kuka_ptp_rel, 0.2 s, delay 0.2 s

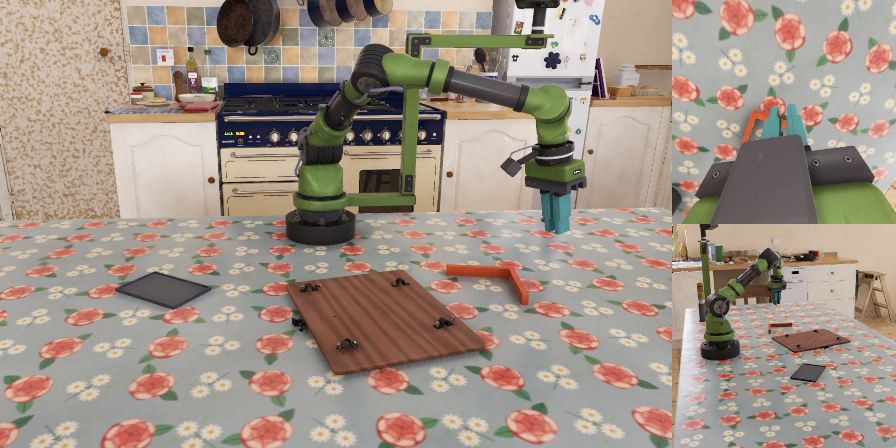R joints -13 53 61 76 -65 79 -62, 346 412 126, 0 19 -98, 92 38 7, 12. Camera 1259 -83 433, -95 9 -31, 9 100 1

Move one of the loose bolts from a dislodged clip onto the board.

PTP_REL {A1 3.59, A2 0.39, A3 -1.94, A4 -0.39, A5 0.18, A6 0.42, A7 -3.79}
